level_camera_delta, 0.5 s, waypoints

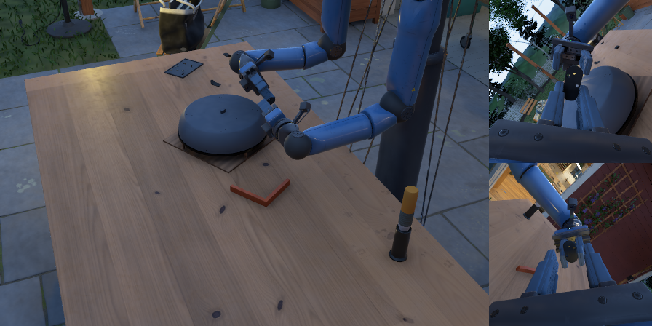R 59 859 1547, 36 0 -93, -47 -87 -18, 40. L 54 876 1486, -37 2 93, 47 87 17, 22. Base. Camera 1855, -1 59 81, 100 1 0

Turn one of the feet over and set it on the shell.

R515502466500500500500 L500500500500500500489
